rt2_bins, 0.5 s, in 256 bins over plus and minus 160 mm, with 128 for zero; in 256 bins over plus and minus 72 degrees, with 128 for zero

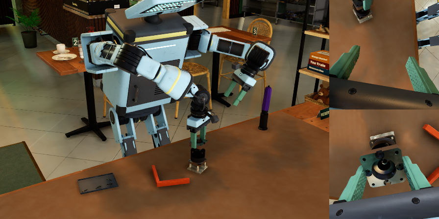R 479 -17 129, 0 0 -100, 40 -92 0, 60. L 451 173 274, -19 -45 -87, -96 28 7, 80. Camera 1559 -826 870, -78 47 -40, 52 86 -1

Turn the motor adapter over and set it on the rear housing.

0 128 128 124 127 128 129 140 120 170 135 168 113 146 70
